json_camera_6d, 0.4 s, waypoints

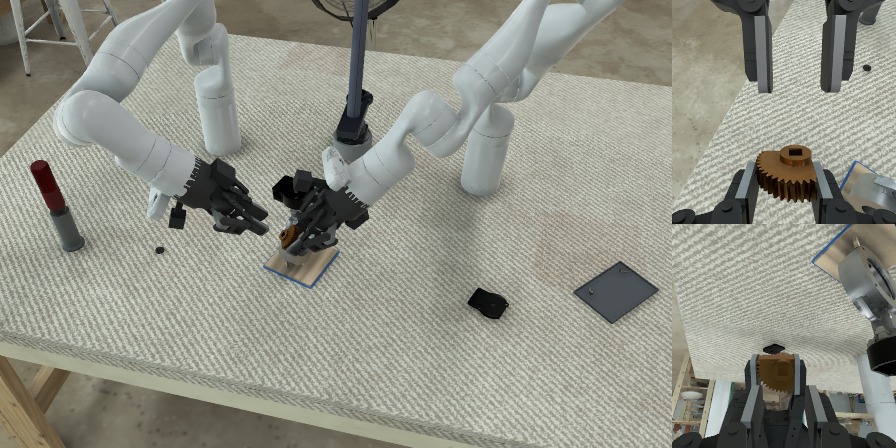R -138 -11 1047, 70 44 56, -12 -70 71, 30. L -65 23 1080, -70 57 44, -11 -69 71, 35. Camera 989, 0 -71 -70
{"right": {"position": [-0.138, -0.011, 1.047], "rotation": [-0.701, 0.562, 0.438, -0.118, -0.698, 0.706], "gripper": 0.030}, "left": {"position": [-0.065, 0.023, 1.080], "rotation": [-0.706, -0.449, -0.548, -0.115, -0.691, 0.714], "gripper": 0.035}}

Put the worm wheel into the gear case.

{"right": {"position": [-0.107, 0.010, 1.071], "rotation": [-0.701, 0.565, 0.436, -0.118, -0.694, 0.710], "gripper": 0.030}, "left": {"position": [-0.065, 0.023, 1.079], "rotation": [-0.705, -0.449, -0.549, -0.115, -0.692, 0.713], "gripper": 0.027}}
